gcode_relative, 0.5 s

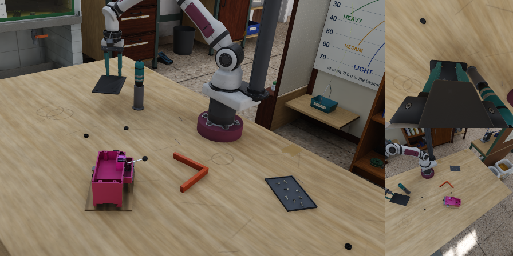R 173 -441 112, -2 1 -100, -71 71 2, 37. Camera 973 785 699, -63 -60 -49, -72 68 9

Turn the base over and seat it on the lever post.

G91 G1 X97.4 Y19.2 Z11.7 A0.3 B0.3 C27.4 S43.9
